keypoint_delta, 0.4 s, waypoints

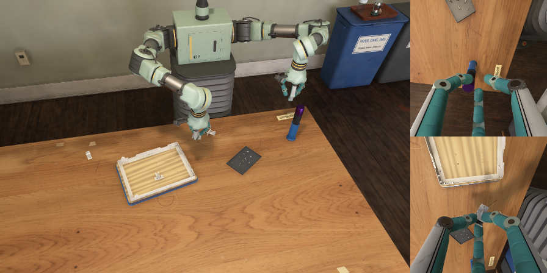R -16 979 931, -2 98 17, 19 -16 97, 10, tips 0 -11 144, 12 8 145, -12 7 145. L 396 897 1099, -1 100 0, -77 -1 64, 24, tips 0 20 147, 18 -10 146, -17 -10 146. Base. Camera 1165, 1 73 68, 100 -2 0

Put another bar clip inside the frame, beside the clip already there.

R467521479492498516512504481t500503499i486496493m513497494 L499507501499501502506500496t500499499i499501500m501500500 B500500500
